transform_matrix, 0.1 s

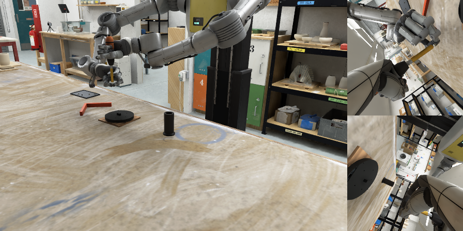R 621 -116 158, 58 79 -20, -80 60 7, 0, tips 19 45 122, 20 56 123, 7 48 68, -11 47 60. L 688 -111 285, 99 0 -10, 1 100 8, 0, tips 22 -64 115, 22 -41 73, 6 -40 73, -10 -36 68. Base. Camera 1307 857 457, -69 -63 -35, -67 74 1
right matrix: -0.179 -0.798 0.576 0.621 -0.122 0.599 0.792 -0.116 -0.976 0.071 -0.205 0.158; gripper: 0.000; thumb: 0.019 0.045 0.122; index: 0.020 0.056 0.123; middle: 0.007 0.048 0.068; ring: -0.011 0.047 0.060
left matrix: -0.102 0.007 0.995 0.688 0.081 0.997 0.001 -0.111 -0.991 0.081 -0.102 0.285; gripper: 0.000; thumb: 0.022 -0.064 0.115; index: 0.022 -0.041 0.073; middle: 0.006 -0.040 0.073; ring: -0.010 -0.036 0.068
base: 0.000 0.000 0.000

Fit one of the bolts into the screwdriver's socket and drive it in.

right thumb: 0.021 0.051 0.120; index: 0.021 0.052 0.121
left matrix: -0.109 0.014 0.994 0.687 0.086 0.996 -0.004 -0.111 -0.990 0.085 -0.110 0.285; thumb: 0.024 -0.071 0.111; index: 0.023 -0.049 0.059; middle: 0.006 -0.049 0.063; ring: -0.011 -0.045 0.058
